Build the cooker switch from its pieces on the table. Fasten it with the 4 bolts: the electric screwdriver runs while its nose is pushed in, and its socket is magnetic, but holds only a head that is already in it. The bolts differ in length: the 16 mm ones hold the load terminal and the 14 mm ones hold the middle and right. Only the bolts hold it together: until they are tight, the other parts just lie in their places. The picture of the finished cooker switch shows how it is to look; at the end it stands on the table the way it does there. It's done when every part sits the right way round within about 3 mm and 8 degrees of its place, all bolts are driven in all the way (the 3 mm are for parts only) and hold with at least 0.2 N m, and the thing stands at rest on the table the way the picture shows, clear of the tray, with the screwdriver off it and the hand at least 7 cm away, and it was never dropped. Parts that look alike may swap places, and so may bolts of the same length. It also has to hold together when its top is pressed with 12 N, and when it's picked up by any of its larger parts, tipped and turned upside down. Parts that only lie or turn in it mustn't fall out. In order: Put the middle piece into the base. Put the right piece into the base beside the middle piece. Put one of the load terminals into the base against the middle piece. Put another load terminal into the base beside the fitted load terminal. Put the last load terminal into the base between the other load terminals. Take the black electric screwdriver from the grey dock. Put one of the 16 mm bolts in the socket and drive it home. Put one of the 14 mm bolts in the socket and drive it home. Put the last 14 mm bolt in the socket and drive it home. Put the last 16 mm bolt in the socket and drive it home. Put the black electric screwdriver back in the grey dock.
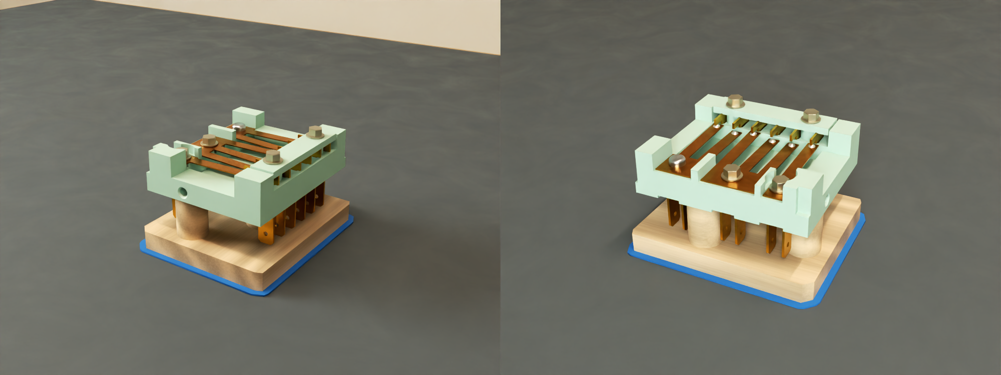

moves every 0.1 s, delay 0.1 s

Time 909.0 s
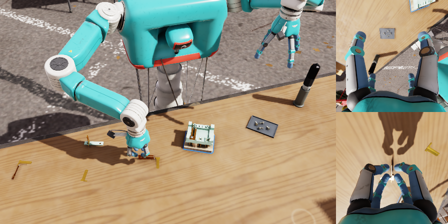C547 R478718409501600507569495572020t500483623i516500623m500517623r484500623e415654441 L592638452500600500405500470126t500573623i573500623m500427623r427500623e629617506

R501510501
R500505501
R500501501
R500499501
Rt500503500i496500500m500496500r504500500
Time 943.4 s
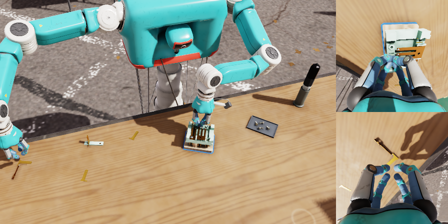C547 R370715404501600500502500600017t500485623i515500623m500515623r485500623e375641474 L534714439492599486558492419000t500506622i506500623m500494622r494500623e598671487

Lr529499476
hold
L500499501
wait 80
Rt500499501i502500501m500501501r498500501
Rt500489504i517500505m500511504r483500505
Rt500469506i537500505m500531506r463500505
Rt500455502i564500494m500547501r436500494
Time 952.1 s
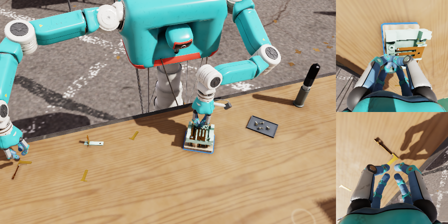C547 R370715404501600500502500600019t500484623i516500624m500516624r484500624e375641474 L534714439492599486558493419000t500506622i506500623m500494622r494500623e597672487

Rt500456497i562500485m500547496r438500485
Rt500471495i544500483
Rt500483495i522500488m500517495r478500488
Ri511500492r489500492
Rt500497499i508500494r492500494
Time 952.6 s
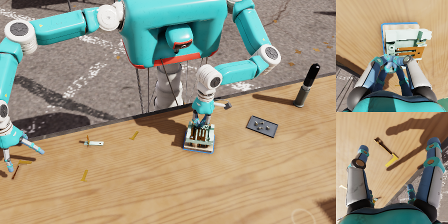C547 R370715404501600500502500600126t500430624i589500615m500570624r411500615e375641474 L534714439492599486558493419000t500506622i506500623m500494622r494500623e597672487

hold
Rt500501500
hold
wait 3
Rt500506500m500494500 Lt500486491i476500483m500522484r521499486
Rt500512500m500488500 Lt500497498i494500497m500506497r505500497
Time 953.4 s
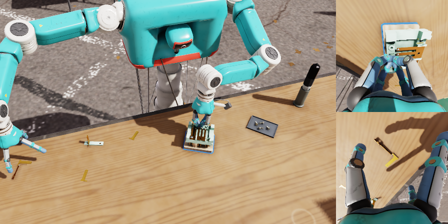C547 R370715404501600500502500600126t500427623i596500609m500572623r404500609e375641474 L534714439492599486558493419000t500506622i506500623m500494622r494500623e597672487

R500499500t500512500m500488500 Lt500501500i501500500m500499500r499500500
Rt500510500m500489500 Lt500502500i502500500m500498500r498500500
Rt500507500m500489500 Lt500503499i504500499m500497499r497500499
R500498501t500505500m500488500 Lt500505500i507500500m500496499r494500499
Rt500505500m500489500 Li509500500m500494500r493500499
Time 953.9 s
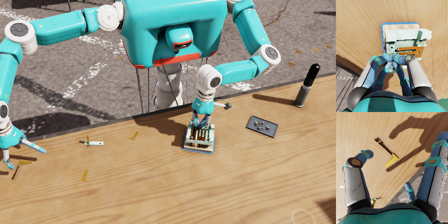C547 R370716404501600500502500600098t500443623i596500609m500555623r404500609e375641474 L534714439492599486558493419006t500509622i508500623m500490623r491500623e597672487

Rt500506500m500489499 Lt500504501i509500501m500494501r493500500
Rt500507500m500488495 Li509500501m500496501r497500500
Rt500508500m500488492 Li507500501
Rt500508499m500487489 Lr501500500
Rt500508497m500489492
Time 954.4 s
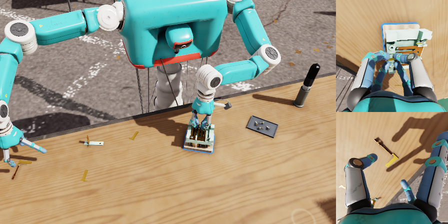C547 R370716404501600500502500600070t500453623i596500609m500536618r404500609e375641474 L534714439493599486558493419015t500514623i516500622m500486623r484500623e597672487

Rt500508494m500489495 Li504500502
Rt500510492m500490498 Li503500502
Rt500512490m500488499
Rt500511493m500495500 Li502500502
Rt500508496m500495500 Li502500502
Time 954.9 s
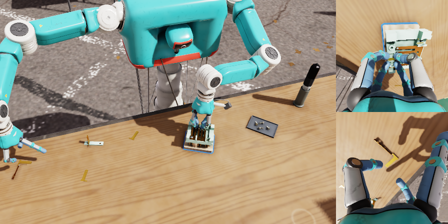C547 R370716404501600500502500600042t500467615i596500609m500522611r404500609e375641474 L534714439493599486558493419016t500514623i516500622m500485623r485500623e597672487

Rt500506499m500497500 Lm500501500
Rt500505500 Li502500502
Rt500505500
Rt500506500 Li501500502
Rt500505500 Li501500502
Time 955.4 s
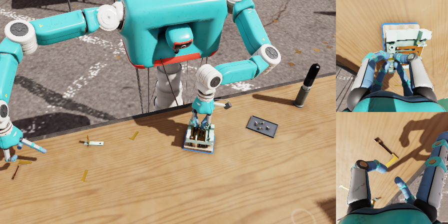C547 R370716404501600500502500600025t500478611i596500609m500517611r404500609e375641474 L534714439493599486558493419015t500514623i516500623m500486623r485500623e597671487

Rt500504500
Rt500500499m500497499
Rt500502498i498500502m500493497r502500502
R501499500t500504497i495500504m500491495r505500504
R502499500t500501501i496500503m500502501r502500502
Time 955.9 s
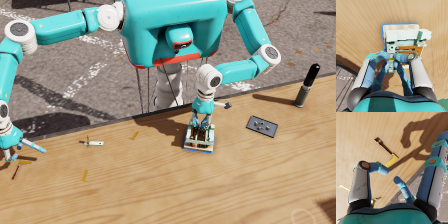C547 R370716405501600500502500600017t500483610i595500609m500513610r404500609e375641474 L534714439493599486558493419015t500514623i515500624m500486623r485500623e597671487

R502499500t500500502i502500498r498500498
R502498501r497500497 L499500500i501500501
R503498501 L499497500
R502499500500499501500r498500498 L500492500
R502499500 L500484501i501500500
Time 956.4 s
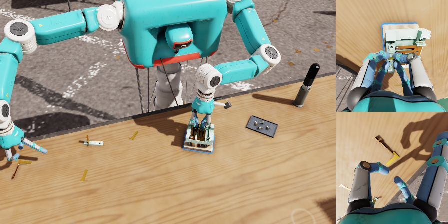C547 R371716404501600500501500600019t500484611i596500609m500516611r407500611e375641474 L534713439493599486558493419015t500514623i516500624m500486623r485500623e597671487

R503498501 L501478502i499500499
R503498501 L501477503
R502499501r497500497 L502479503i499500499
R502499501r497500497 L502484503
R502499501 L501489503
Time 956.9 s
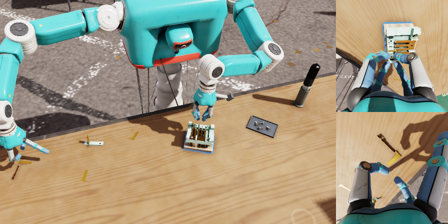C547 R373716404500600500501500600019t500483611i596500608m500516611r406500610e375641474 L535703440493599486558493419015t500514623i515500624m500486623r485500623e598667486

R503498500
R503498500
R502498500
R501499500 L500498501
R501498501
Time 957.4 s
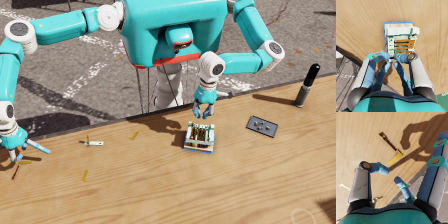C547 R374716404500600500501500600019t500483611i596500608m500516611r406500610e375641474 L535702441493599486558493419015t500514623i515500623m500486623r485500623e599666486

R501498501
hold
hold
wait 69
R500500501
R500505501
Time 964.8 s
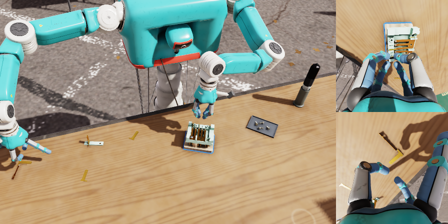C547 R374716404500600500501500600019t500483611i596500608m500516611r406500610e375641474 L535702441493599486558493419015t500514623i515500623m500486623r485500623e599666486

R500512500
R500519500
R500522500
R500520500
R501515500499501500500
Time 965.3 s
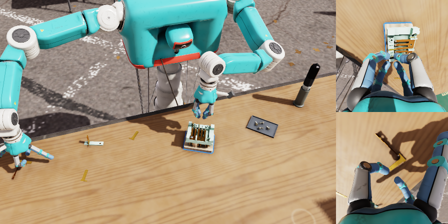C547 R374726404500600500501500600019t500483611i596500608m500516611r406500610e376646472 L535702441493599486558493419015t500514623i515500623m500486623r485500623e599666486

R500508501
R500504501
hold
hold
hold
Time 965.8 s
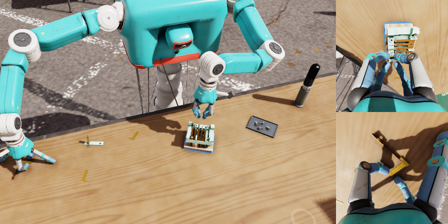C547 R374730404500600499502501600019t500483611i596500608m500516611r406500610e376649472 L535701441493599486558493419015t500514623i515500623m500486623r485500623e599666486

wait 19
R500499501
R500500501500499500500
R499502501
R499503501
R500503501
R500503501
